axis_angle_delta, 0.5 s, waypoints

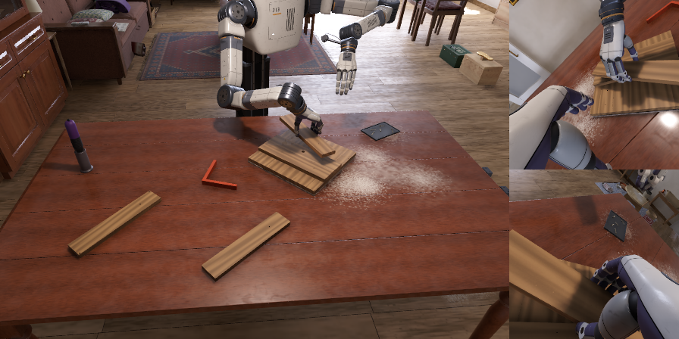R 522 -181 94, -6 0 -100, 13 99 0, 55, tips 15 13 124, 21 83 125, 4 83 125, -12 83 122, -27 88 110. L 471 37 210, 5 -8 -100, -69 72 -10, 96, tips 15 12 123, 21 -106 124, 4 -106 125, -13 -107 122, -28 -104 102. Base. Camera 1397 -1042 856, -64 45 -62, 57 82 0

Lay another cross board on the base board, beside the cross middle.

right position: 2.4 3.7 -2.3; rotation: 0.02 -0.01 1.00 15.7; gripper: 4.0; thumb: 0.1 3.5 -0.9; index: -0.1 -1.9 -0.3; middle: 0.0 -1.2 -0.2; ring: 0.0 -0.4 0.0; little: 0.0 0.1 0.0
left position: 0.0 0.0 0.0; rotation: -0.99 -0.12 0.07 0.1
base: 0.0 0.0 0.0
